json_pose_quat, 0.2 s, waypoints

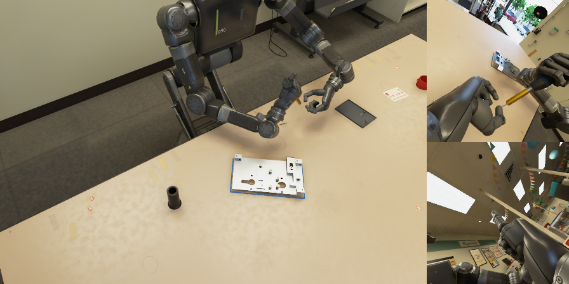R 381 48 262, -78 41 47, 62 57 54, 0, tips 67 94 79, 22 36 73, 5 31 69, -11 27 64, -28 39 74. L 429 134 91, -48 -82 -31, -88 41 25, 5, tips 17 -32 107, 18 -61 108, 6 -43 74, -10 -40 66, -21 -39 59. Base. Camera 1072 -720 1057, -54 35 -77, 54 84 0
{"right": {"position": [0.381, 0.048, 0.262], "rotation": [0.721, 0.044, -0.513, -0.464], "gripper": 0.000, "thumb": [0.067, 0.094, 0.079], "index": [0.022, 0.036, 0.073], "middle": [0.005, 0.031, 0.069], "ring": [-0.011, 0.027, 0.064], "little": [-0.028, 0.039, 0.074]}, "left": {"position": [0.429, 0.134, 0.091], "rotation": [0.543, 0.496, -0.640, 0.222], "gripper": 0.005, "thumb": [0.017, -0.032, 0.107], "index": [0.018, -0.061, 0.108], "middle": [0.006, -0.043, 0.074], "ring": [-0.010, -0.040, 0.066], "little": [-0.021, -0.039, 0.059]}, "base": [0.000, 0.000, 0.000]}

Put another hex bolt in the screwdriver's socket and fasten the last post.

{"right": {"position": [0.397, 0.036, 0.265], "rotation": [0.713, 0.024, -0.519, -0.470], "thumb": [0.064, 0.096, 0.080], "index": [0.022, 0.036, 0.069], "middle": [0.005, 0.034, 0.062], "ring": [-0.012, 0.029, 0.059], "little": [-0.028, 0.039, 0.071]}, "left": {"position": [0.445, 0.116, 0.090], "rotation": [0.498, 0.529, -0.655, 0.207], "ring": [-0.010, -0.041, 0.066]}}
